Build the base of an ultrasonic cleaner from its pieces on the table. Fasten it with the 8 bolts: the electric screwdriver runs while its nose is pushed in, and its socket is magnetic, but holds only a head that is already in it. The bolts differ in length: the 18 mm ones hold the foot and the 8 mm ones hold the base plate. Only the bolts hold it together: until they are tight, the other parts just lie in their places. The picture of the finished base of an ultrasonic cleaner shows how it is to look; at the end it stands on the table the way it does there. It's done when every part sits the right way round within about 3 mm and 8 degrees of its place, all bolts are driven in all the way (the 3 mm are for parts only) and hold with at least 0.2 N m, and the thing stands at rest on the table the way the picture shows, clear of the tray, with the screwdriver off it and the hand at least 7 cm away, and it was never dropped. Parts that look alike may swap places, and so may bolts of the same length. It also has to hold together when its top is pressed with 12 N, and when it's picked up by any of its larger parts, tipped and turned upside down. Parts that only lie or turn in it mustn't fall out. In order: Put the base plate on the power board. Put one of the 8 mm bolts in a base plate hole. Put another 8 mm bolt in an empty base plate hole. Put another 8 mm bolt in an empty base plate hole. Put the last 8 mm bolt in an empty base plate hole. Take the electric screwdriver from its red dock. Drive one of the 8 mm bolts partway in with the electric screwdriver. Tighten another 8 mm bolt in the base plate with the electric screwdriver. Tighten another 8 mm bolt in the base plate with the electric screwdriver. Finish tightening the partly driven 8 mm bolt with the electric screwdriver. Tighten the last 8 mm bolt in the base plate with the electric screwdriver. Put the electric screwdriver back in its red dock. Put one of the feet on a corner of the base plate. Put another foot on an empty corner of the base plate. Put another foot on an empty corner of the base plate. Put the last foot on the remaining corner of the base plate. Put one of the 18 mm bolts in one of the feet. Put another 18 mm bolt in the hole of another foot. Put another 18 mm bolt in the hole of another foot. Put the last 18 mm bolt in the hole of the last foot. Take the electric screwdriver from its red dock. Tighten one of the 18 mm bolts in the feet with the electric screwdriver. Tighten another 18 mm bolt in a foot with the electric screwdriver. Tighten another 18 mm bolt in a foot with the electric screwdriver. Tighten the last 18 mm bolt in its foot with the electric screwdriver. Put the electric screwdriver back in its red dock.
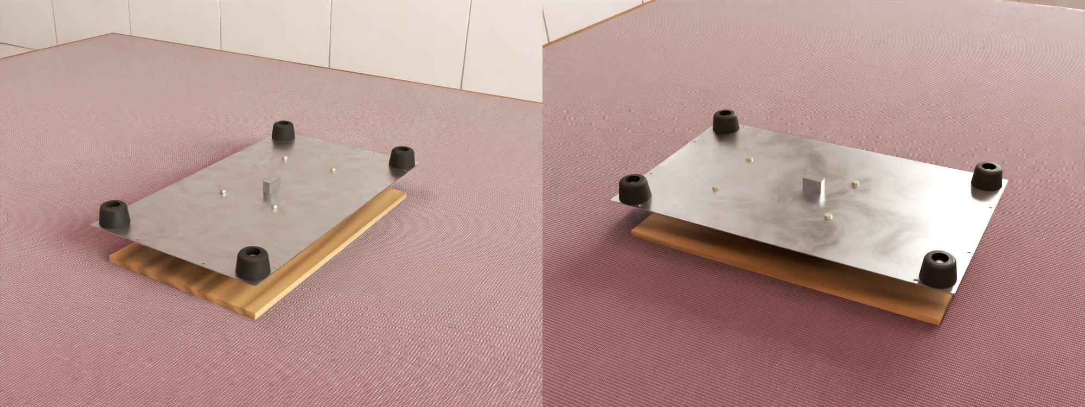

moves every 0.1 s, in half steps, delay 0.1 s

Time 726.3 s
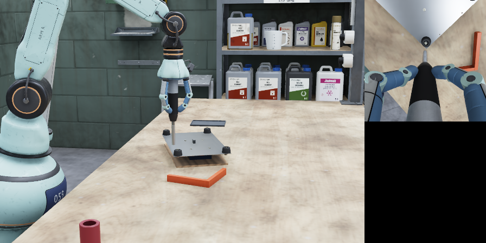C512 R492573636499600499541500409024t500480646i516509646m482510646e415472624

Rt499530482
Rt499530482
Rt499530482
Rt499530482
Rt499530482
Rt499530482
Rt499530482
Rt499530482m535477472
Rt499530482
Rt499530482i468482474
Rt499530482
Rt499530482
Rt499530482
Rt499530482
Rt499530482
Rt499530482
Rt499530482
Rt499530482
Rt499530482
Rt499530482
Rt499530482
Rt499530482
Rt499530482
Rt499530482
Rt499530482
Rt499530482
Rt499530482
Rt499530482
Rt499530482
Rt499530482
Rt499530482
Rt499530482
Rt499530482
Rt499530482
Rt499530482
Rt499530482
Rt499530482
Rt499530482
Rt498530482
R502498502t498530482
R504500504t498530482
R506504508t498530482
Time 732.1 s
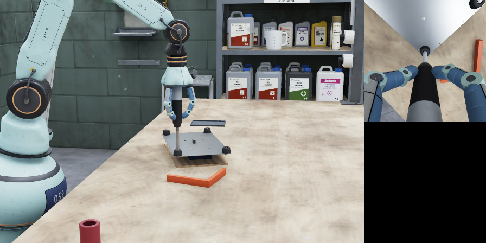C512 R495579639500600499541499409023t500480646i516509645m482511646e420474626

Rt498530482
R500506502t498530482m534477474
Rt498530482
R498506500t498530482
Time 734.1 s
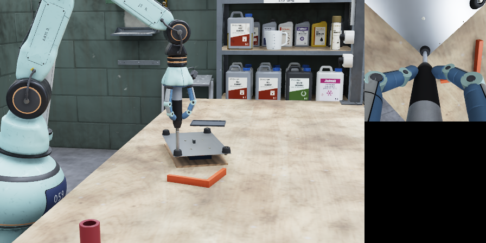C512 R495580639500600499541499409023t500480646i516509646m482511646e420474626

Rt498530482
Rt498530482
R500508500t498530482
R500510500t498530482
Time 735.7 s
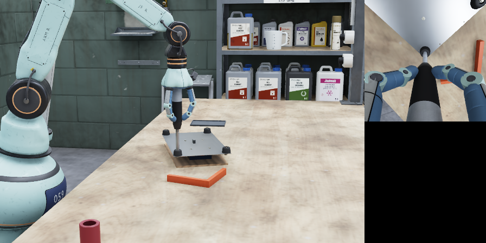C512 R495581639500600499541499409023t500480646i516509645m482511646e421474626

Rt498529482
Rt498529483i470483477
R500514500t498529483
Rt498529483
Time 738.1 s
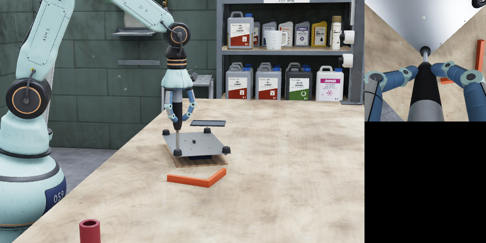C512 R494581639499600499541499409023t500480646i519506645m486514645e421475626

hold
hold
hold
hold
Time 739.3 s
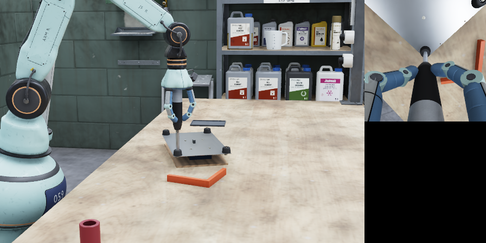C512 R494581639500600499541499409024t500480646i519506646m486514645e421475626

R502520502t500497500i502501500m498501500
Rt500496500i503502500m497502500
hold
hold
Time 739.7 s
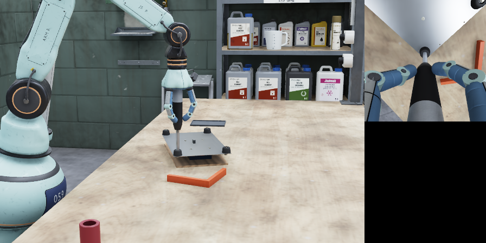C512 R495581639500600499541499409031t500476646i522508646m483516646e421475626

Rt500500499
Rt500501500i500501500m499499500
Rt500499500i500503500m497498500
Rt500503501i495502501m501493501
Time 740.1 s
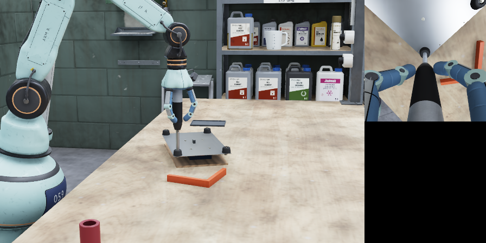C512 R495581639500600499541499409033t500476646i523509646m481516646e421474626

Rm501494501
Rt500504500
Ri495498500m499499500
Rt500506498i492496496m508494496
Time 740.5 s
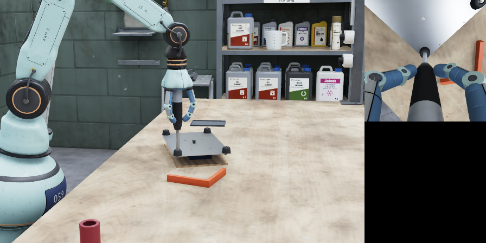C512 R495581639500600499541499409028t500478647i519511647m481512648e421474626

Rt500517492i478488487m523486487
Rt500527485i467481475m534479475
Rt500529482i465480471m536478471
hold
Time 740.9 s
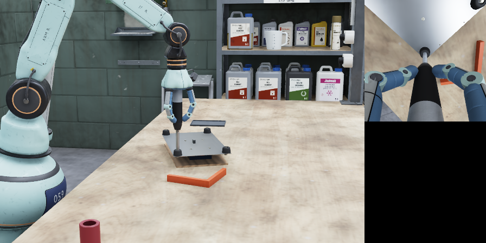C512 R495581639500600499541499409024t500480646i517509646m482511647e421475626

Ri465481472
hold
hold
hold
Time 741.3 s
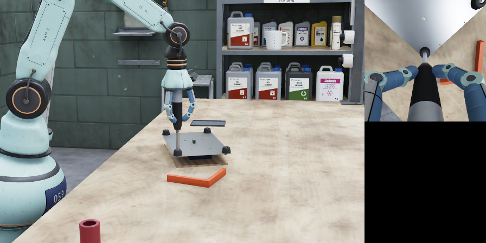C512 R495581639500600499541499409024t500480646i517509646m482511647e421475626

hold
hold
hold
hold
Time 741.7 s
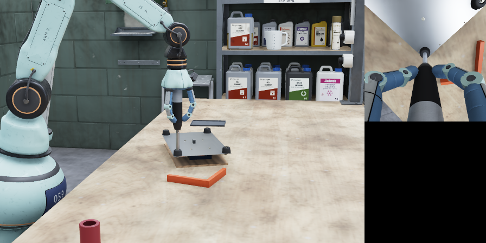C512 R495581639500600499541499409024t500480646i517509646m482511647e421475626

R500514500
R500508500
R500504500
R500502500
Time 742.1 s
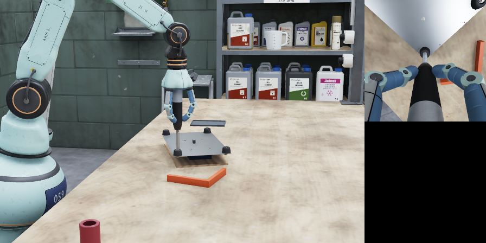C512 R495581639500600499541499409024t500480646i517509646m482511647e421474626

R500500500
R500498500
R500496500
hold
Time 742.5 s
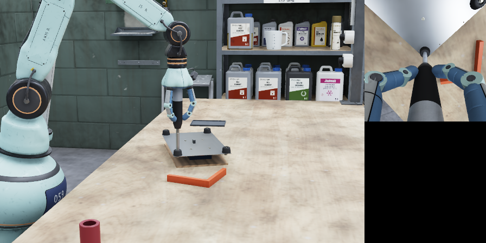C512 R495580639500600499541499409024t500480646i517509646m483511647e421474626

R500496500
R498494500
hold
R500492500
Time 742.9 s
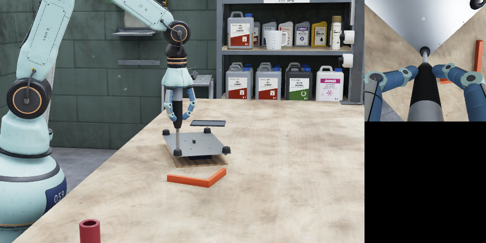C512 R495580639500600499541499409024t500480646i517509646m483511647e420474626

R500494500
hold
hold
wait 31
R500494500
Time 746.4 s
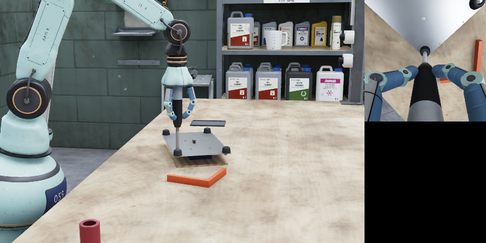C512 R495579639500600499541499409024t500480646i517509646m482511647e420474626

R500488500
R506480500500494500500
R512474501500486500500
R526474503500470500500
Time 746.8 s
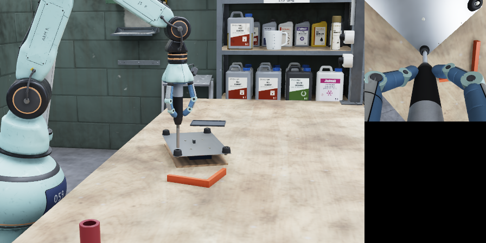C512 R496576639500600499546499411024t500480646i517509646m482511647e419474625

R540478504500456500500
R554486504500444500500
R560494505500436500500
R562500505500432500500
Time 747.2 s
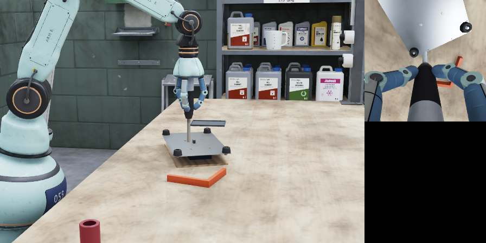C512 R507573640499600499577500436024t500480646i517509646m482511647e427477627

R564500505500430500500
R564500505500428500500t500528483
R564498505500428498500
R564498507500430498500
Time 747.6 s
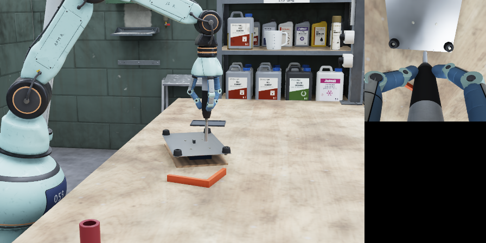C512 R521573641499600499599501484024t500480646i517509646m482511647e439484629

R564498507500430500500
R556498505500436500500
R546500504500448498500
R532498505500462498500
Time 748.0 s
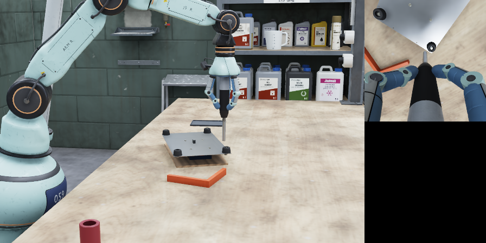C512 R533573642499600498595501530024t500480646i517509646m482511647e449492630

R520498503500476498500
R508498502
hold
R500498500500500500500
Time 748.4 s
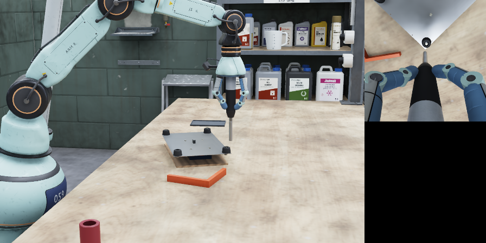C512 R536573643500600498591501541024t500480646i517509646m482511647e451494631

hold
hold
hold
hold
hold
hold
hold
hold
hold
hold
hold
hold
hold
hold
hold
hold
hold
hold
hold
hold
Rm536479471
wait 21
R498500500
R496504504
